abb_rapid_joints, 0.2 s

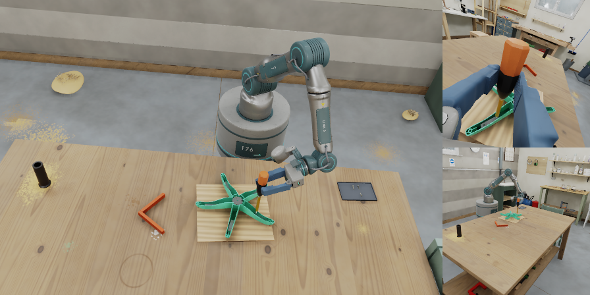R joints -28 39 112 -76 81 -28, 557 10 194, 33 -91 -24, -94 -34 0, 31. Torso joints 110. Base. Camera 1503 -129 1283, -71 -1 -70, -6 100 6
MoveAbsJ [-28.0,39.0,112.5,-76.0,81.3,-28.4], vmax, fine, tool0;
g_MoveTo 31.0;
Set_torso [110.0];
Set_base [0.0,0.0,0.0];

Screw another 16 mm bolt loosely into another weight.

MoveAbsJ [-27.9,39.3,112.6,-76.1,81.2,-27.9], vmax, fine, tool0;
g_MoveTo 21.8;
Set_base [0.0,0.2,0.0];
